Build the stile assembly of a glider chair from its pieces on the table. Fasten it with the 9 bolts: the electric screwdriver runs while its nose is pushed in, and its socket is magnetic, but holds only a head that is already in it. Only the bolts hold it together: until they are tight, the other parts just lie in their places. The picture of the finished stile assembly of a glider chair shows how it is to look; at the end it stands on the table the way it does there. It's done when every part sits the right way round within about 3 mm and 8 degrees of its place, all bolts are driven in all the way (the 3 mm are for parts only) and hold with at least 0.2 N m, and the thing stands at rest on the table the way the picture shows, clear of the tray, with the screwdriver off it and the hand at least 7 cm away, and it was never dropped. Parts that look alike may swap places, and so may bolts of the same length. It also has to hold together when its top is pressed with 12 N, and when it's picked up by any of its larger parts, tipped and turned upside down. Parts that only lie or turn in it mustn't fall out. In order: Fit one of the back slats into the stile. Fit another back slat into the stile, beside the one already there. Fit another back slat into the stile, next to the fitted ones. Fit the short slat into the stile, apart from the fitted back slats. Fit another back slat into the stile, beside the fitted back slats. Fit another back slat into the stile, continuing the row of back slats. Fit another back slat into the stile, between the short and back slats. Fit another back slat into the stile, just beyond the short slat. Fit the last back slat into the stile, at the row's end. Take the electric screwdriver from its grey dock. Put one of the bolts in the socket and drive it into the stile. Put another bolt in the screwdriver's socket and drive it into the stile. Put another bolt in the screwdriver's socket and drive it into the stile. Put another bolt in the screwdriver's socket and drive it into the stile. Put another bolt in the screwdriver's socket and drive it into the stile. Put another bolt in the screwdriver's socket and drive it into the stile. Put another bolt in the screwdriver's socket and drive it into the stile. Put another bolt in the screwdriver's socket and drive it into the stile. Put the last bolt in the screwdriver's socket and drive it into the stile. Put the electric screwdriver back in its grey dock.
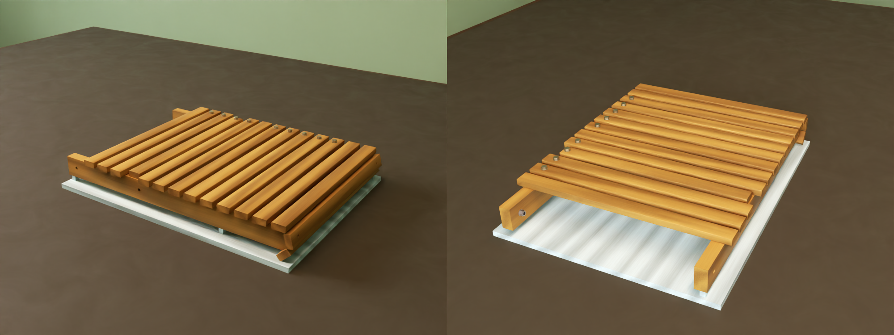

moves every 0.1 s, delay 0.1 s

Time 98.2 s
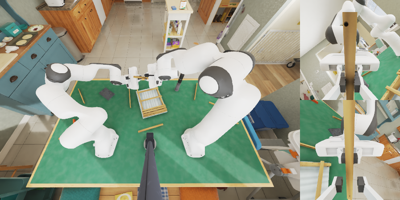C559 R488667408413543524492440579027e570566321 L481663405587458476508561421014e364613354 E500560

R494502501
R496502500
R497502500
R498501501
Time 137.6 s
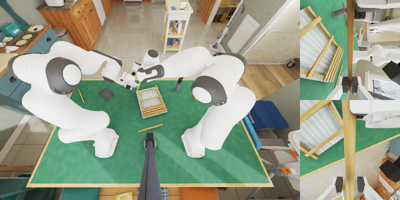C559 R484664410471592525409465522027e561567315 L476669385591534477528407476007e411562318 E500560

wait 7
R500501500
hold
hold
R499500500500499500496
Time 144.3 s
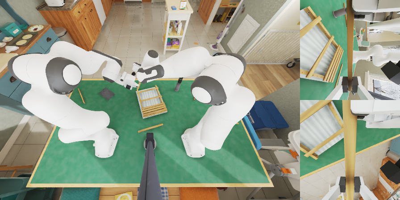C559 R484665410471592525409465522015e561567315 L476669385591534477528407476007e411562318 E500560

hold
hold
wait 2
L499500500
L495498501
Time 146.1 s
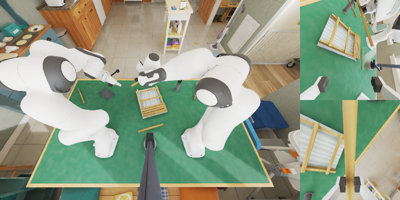C559 R486666404472593524439463570015e563565312 L437671389582553478529428437080e406561314 E500560

R504504490492525505500 L449516503519516509500
R504504489492525505500 L448517504518517509500
R504504490492524505500 L448518504518518508500
R504504490492524505500 L449518503517518508500
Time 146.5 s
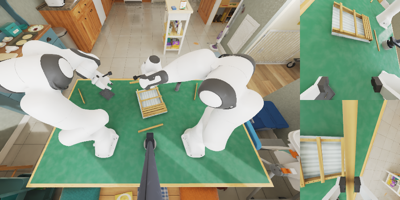C559 R489668399474594523477471593015e565564310 L413678391568570479517457411080e402562316 E500560

R504505489492525504500 L449518503516518509500
R504505489492525504500 L449519503515519509500e483505506
R504505490493525504500 L448519503515520509500
R503505490493525504500 L448519503514520509500
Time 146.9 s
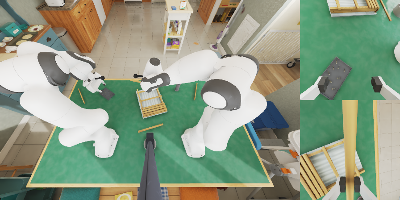C559 R490670395475594522515482597015e567563309 L391686392554582481494481402080e396564318 E500560

R504506490492525503500e499499495 L449519503513520510500
R504507490492524503500 L449520504512521510500
R504507489493525503500 L449520504511521510500
R504508489493525503500 L449521504510521510500
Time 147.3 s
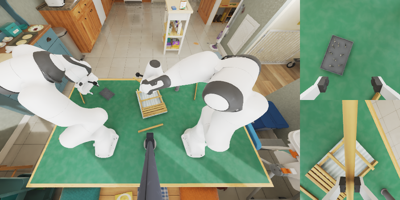C559 R492673390478596520551494586015e567563307 L369694393538591484466497406080e388567322 E500560

R504507489493525503500 L449521503510522510500
R505508490493525502500 L450522503509522510500
R504508489493525502500 L451521503508521510500e478514507
R504509489493525502500 L457519503506519509500
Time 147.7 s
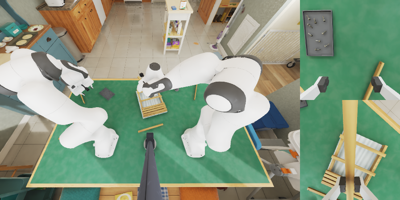C559 R493675386480596518577504564015e567563306 L350702394523596487441503419080e380572326 E500560

R504509489493525502500 L465515503505516508500
R505510489494525501500 L476510503503511506500
R505510490494526501500 L485507502502507504500
R504510490494526501500 L493503502
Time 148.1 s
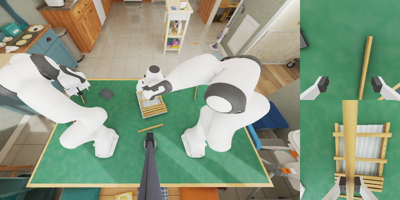C559 R496680381484598515596512525015e567563306 L332709395509599490421501439080e373577328 E500560

R504511490494526501500
R504511489495525500500
R505511489495525500500
R504511489495525500500e492502495
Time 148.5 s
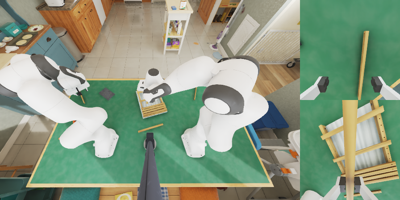C559 R497684377488599512599513489015e565563305 L330710396507599491419500441080e372578329 E500560

R504511490495526500500
R504511490495526499500
R505512490495526498500
R504512490496526498500
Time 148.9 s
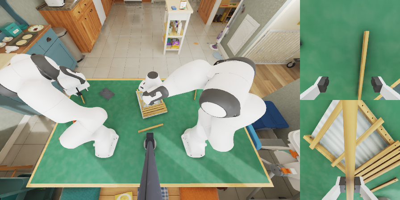C559 R499689373492599509587511452015e562564303 L330710396506599491419500441080e372578329 E500560

R504513490496526498500
R504513489496525498500
R504513489497525498500
R504513491498523498500e485506492
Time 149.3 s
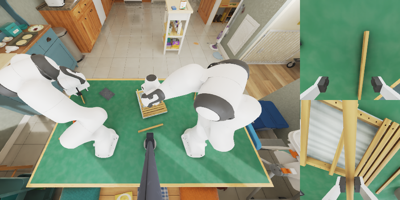C559 R501695368498600503558504418015e557566301 L330710396506599491419500441080e372578329 E500560

R504515492498519498500
R502518494498514498500
R501520496499509499500
R501520498
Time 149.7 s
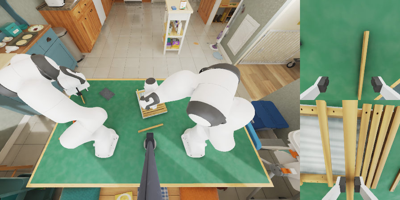C559 R502700364501600501533500406015e551569299 L330710396506599491419500441080e372578329 E500560

R501517500500501500500
R500512501
R499507500
R500503500
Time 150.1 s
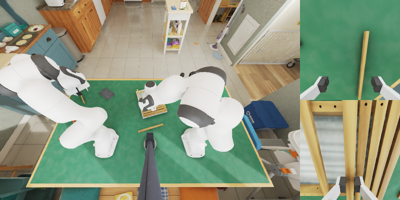C559 R502709364502600500528499404015e544573299 L330710396506599491419500441080e372578329 E500560

hold
hold
hold
hold
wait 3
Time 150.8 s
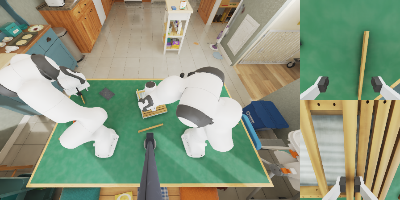C559 R502709364502600500528499404015e544573300 L330710396506599491419500441080e372578329 E500560

R500501500500500499500
R500502500
R501503500500500499500
R501503500500500499500
R500503500
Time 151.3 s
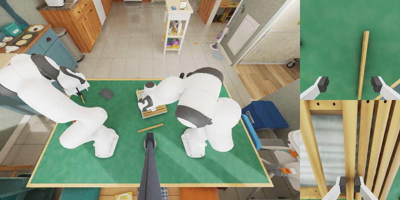C559 R502710364503600500528499404015e543574299 L330710396506599491419500441080e372578329 E500560

R500502500
R500502500
R500501500
hold
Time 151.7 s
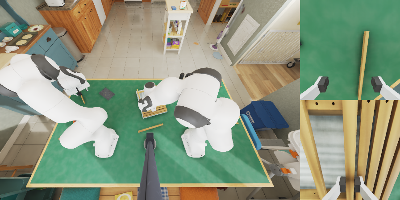C559 R503711364504600500528499404015e542574300 L330710396506599491419500441080e372578329 E500560

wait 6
R500500500500500500515
R500500500500500500509
hold
hold
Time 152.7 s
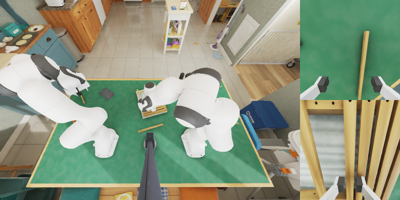C559 R503711364504600500528499404027e542574300 L330710396506599491419500441080e372578329 E500560

hold
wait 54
L497500504
L494500509
L490500516
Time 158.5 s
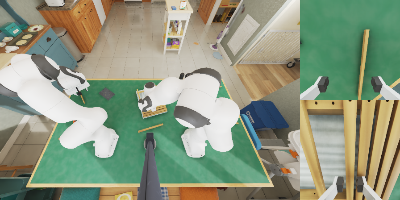C559 R503711364504600500528499404024e542574300 L330710396506599491419500441080e372578329 E500560

L485500523
L480500530
L477500534
L476500536
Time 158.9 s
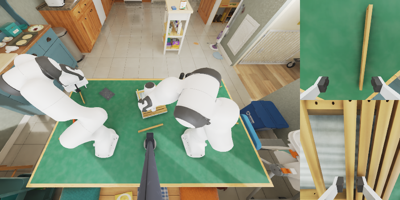C559 R503711364504600500528499404024e542574300 L322710407507599491419500441080e368583334 E500560

L476500536
L477500532
L481500527
L486500520
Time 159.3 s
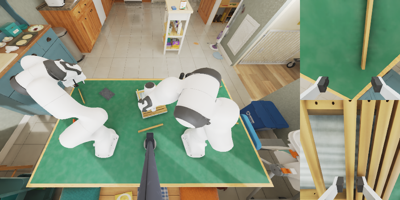C559 R503711364504600500528499404024e542574300 L312710422507599491419500441080e364594341 E500560

L491500514
L495500507
hold
hold
